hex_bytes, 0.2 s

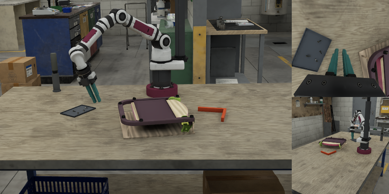R -252 575 1838, 30 94 15, 93 -25 -26, 13. Camera 635, -1 29 96, 100 3 0

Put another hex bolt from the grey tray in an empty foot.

7EF70D81190071B6BAD6A
